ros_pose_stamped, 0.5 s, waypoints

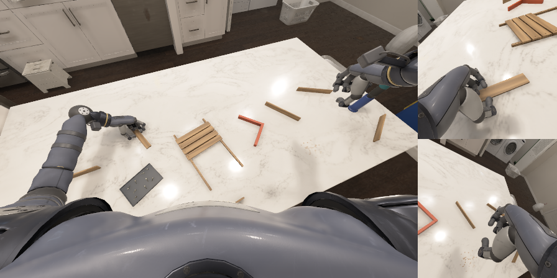R 419 -401 275, 0 0 -100, 98 -21 0, 17, tips 17 25 107, 17 69 108, 7 44 74, -10 40 66, -22 39 59. L 458 334 -3, -27 -26 -93, -68 74 0, 12, tips 18 -28 106, 18 -65 107, 7 -44 63, -10 -41 57, -22 -41 51. Base. Camera 114 -1 596, 46 -1 -89, -2 -100 0
right_pose: {position: {x: 0.4192, y: -0.4006, z: 0.2748}, orientation: {x: 0.778, y: 0.629, z: -0.001, w: 0.002}}
right_gripper: {position: 0.0171}
right_thumb: {thumb_x: 0.0170, thumb_y: 0.0245, thumb_z: 0.1068}
right_index: {index_x: 0.0169, index_y: 0.0693, index_z: 0.1080}
right_middle: {middle_x: 0.0066, middle_y: 0.0438, middle_z: 0.0745}
right_ring: {ring_x: -0.0101, ring_y: 0.0402, ring_z: 0.0659}
right_little: {little_x: -0.0215, little_y: 0.0390, little_z: 0.0594}
left_pose: {position: {x: 0.4584, y: 0.3341, z: -0.0027}, orientation: {x: 0.355, y: -0.915, z: 0.071, w: 0.178}}
left_gripper: {position: 0.0116}
left_thumb: {thumb_x: 0.0180, thumb_y: -0.0283, thumb_z: 0.1063}
left_index: {index_x: 0.0179, index_y: -0.0653, index_z: 0.1074}
left_middle: {middle_x: 0.0065, middle_y: -0.0444, middle_z: 0.0632}
left_ring: {ring_x: -0.0098, ring_y: -0.0412, ring_z: 0.0566}
left_little: {little_x: -0.0216, little_y: -0.0413, little_z: 0.0515}
base: {forward: 0.0000, left: 0.0000, turn_left: 0.000}

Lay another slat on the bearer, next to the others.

right_pose: {position: {x: 0.4191, y: -0.4008, z: 0.2749}, orientation: {x: 0.778, y: 0.629, z: -0.001, w: 0.002}}
right_thumb: {thumb_x: 0.0174, thumb_y: 0.0239, thumb_z: 0.1072}
right_index: {index_x: 0.0170, index_y: 0.0690, index_z: 0.1079}
right_middle: {middle_x: 0.0066, middle_y: 0.0439, middle_z: 0.0737}
right_ring: {ring_x: -0.0102, ring_y: 0.0402, ring_z: 0.0657}
right_little: {little_x: -0.0214, little_y: 0.0389, little_z: 0.0590}
left_pose: {position: {x: 0.4583, y: 0.3355, z: 0.0520}, orientation: {x: 0.356, y: -0.915, z: 0.071, w: 0.176}}
left_gripper: {position: 0.0000}
left_thumb: {thumb_x: 0.0175, thumb_y: -0.0325, thumb_z: 0.1048}
left_index: {index_x: 0.0186, index_y: -0.0612, index_z: 0.1055}
left_ring: {ring_x: -0.0098, ring_y: -0.0423, ring_z: 0.0559}
left_little: {little_x: -0.0214, little_y: -0.0417, little_z: 0.0511}
base: {forward: 0.0001, left: 0.0000, turn_left: 0.000}
